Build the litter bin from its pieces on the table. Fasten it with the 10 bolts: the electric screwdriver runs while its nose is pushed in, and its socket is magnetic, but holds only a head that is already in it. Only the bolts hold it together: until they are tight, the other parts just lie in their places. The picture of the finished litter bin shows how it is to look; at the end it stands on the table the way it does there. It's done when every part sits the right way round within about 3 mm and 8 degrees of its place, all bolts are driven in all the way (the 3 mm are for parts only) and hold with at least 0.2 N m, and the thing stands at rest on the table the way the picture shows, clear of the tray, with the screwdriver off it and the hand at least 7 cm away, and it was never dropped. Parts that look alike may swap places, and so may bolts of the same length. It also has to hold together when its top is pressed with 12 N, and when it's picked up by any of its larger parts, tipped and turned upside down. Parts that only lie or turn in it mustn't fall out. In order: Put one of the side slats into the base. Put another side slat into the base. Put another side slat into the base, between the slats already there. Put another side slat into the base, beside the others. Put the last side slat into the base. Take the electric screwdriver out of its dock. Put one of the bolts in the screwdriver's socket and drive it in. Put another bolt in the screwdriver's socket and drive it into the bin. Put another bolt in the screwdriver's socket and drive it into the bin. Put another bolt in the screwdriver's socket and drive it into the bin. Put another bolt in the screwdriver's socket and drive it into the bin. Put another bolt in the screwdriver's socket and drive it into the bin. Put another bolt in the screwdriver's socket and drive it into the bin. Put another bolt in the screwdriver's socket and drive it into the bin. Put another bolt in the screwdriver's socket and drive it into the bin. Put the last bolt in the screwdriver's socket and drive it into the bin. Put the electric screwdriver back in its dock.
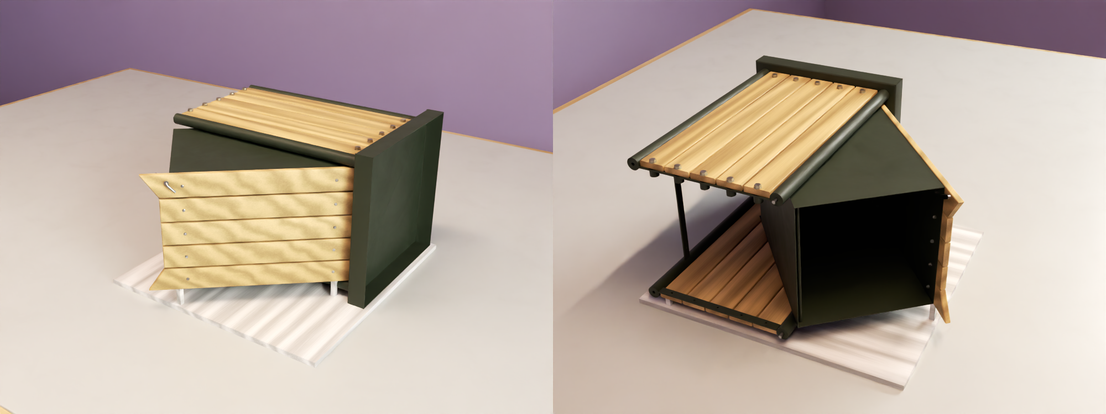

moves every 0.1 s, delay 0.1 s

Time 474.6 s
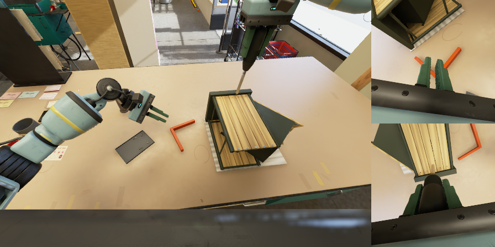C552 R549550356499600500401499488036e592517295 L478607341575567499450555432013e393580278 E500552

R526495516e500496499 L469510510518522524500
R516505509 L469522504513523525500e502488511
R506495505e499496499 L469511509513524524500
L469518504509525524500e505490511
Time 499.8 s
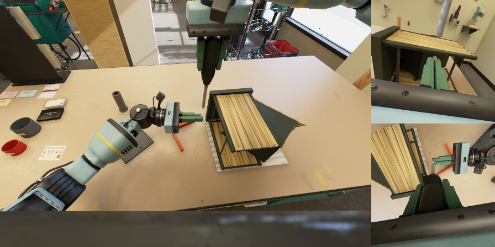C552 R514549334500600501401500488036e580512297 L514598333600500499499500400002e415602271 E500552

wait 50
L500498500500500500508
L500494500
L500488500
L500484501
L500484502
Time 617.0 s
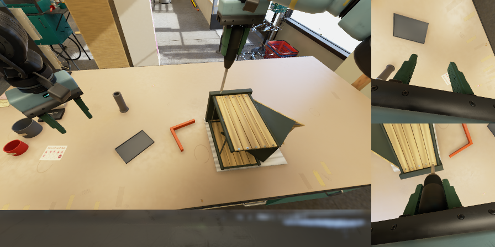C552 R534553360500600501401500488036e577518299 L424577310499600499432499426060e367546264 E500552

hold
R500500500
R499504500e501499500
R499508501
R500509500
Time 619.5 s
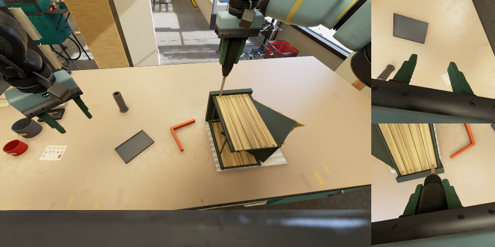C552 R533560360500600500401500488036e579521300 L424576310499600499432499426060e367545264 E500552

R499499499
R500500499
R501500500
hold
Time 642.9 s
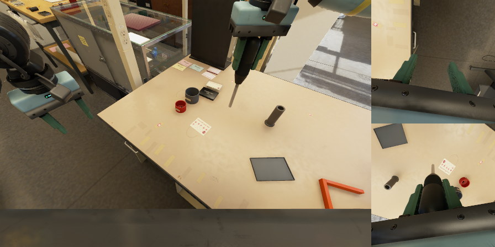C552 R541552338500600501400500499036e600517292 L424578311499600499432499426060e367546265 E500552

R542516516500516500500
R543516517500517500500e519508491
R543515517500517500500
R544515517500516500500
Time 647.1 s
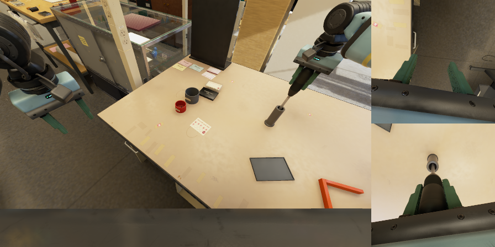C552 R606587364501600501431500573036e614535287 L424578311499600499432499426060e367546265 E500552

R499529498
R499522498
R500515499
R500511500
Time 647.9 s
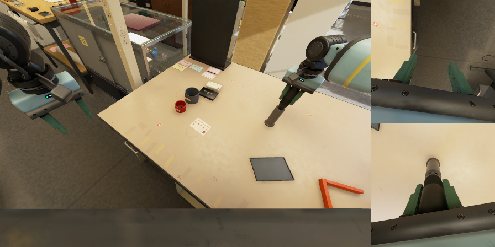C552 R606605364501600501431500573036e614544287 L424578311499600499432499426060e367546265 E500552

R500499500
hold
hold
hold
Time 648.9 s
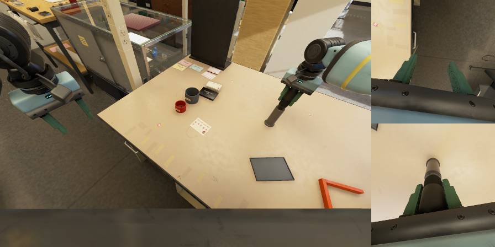C552 R606606364501600501431500573043e614544287 L424578311499600499432499426060e367546265 E500552

R500500499
hold
hold
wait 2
R500495500
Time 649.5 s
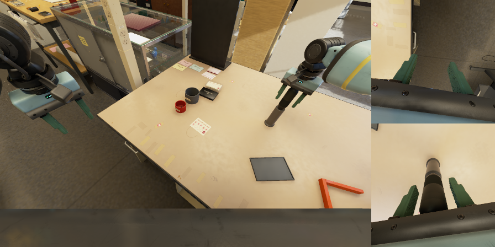C552 R606606363501600501431500573060e614544287 L424578311499600499432499426060e367546265 E500552

R500487500
R500475500e501485499
R501465501
R500459501
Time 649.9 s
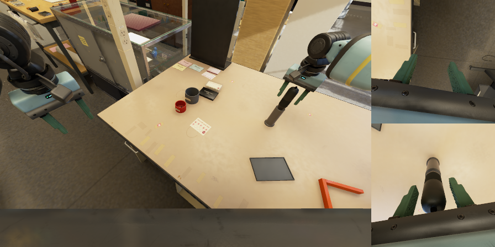C552 R606598364501600501431500573060e614539287 L424578311499600499432499426060e367546265 E500552

R499460501
R499468501
R500479500
R501490500
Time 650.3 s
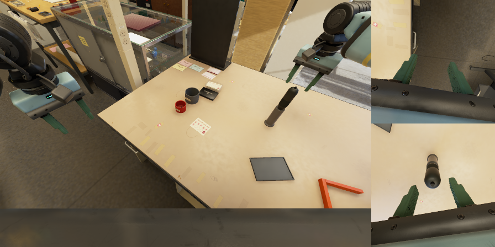C552 R606584364501600501431500573060e614534287 L424578311499600499432499426060e367546265 E500552

hold
hold
hold
hold
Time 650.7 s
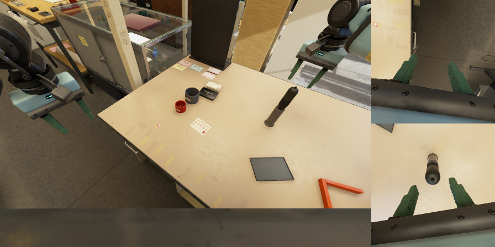C552 R606581364501600501431500573060e613533287 L424578311499600499432499426060e367546265 E500552

hold
hold
hold
hold
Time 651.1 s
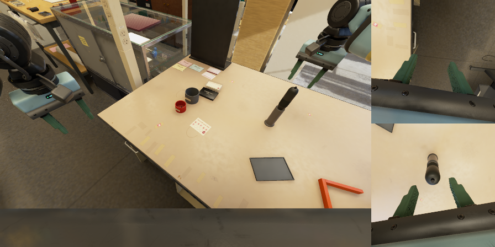C552 R606581364501600501431500573060e613533287 L424578311499600499432499426060e367546265 E500552

hold
hold
hold
hold
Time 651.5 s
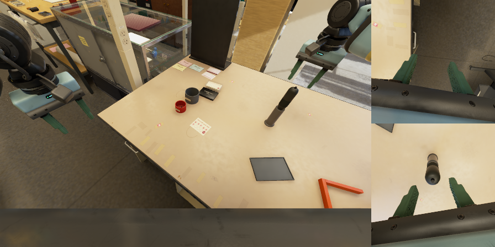C552 R606581364501600501431500573060e613533287 L424578311499600499432499426060e367546265 E500552

done
